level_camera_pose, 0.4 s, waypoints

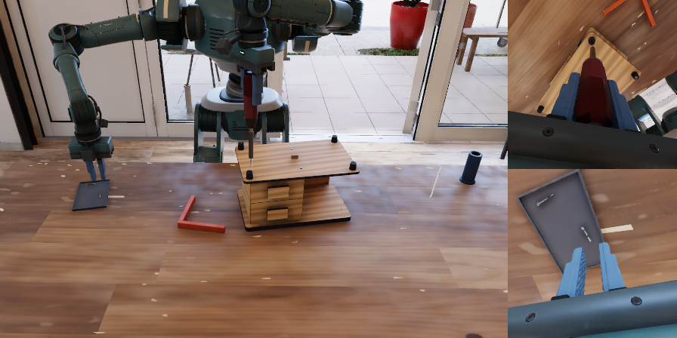R -460 675 1053, 0 100 3, 100 0 7, 18. L -4 370 913, 0 100 0, -56 0 83, 31. Base. Camera 753, 0 53 85, 100 0 0
R385669513500600503600500507018 L499592478500600500444500583031 B500500500

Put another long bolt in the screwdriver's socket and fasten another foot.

R383678513500600500599500512018 L499592478500600500444500583000
